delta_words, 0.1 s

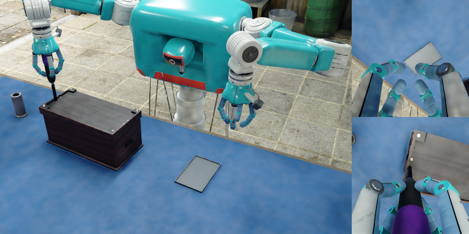R -415 582 1121, 1 100 -2, 49 -3 -87, 22, tips 0 -18 122, 18 0 122, 0 18 122, -17 0 122. L 164 584 839, 0 100 0, -38 0 -92, 24, tips 0 19 123, 19 0 123, 0 -19 123, -19 0 123. Base. Camera 837, 0 56 83, 100 0 0

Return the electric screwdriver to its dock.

R left 1 up 5 away 1 tipaway 0 close 15t499523485i469498478m495467475r533498476 L left 1 open 1t500500500i500500500m500500500r500500500 B500500500
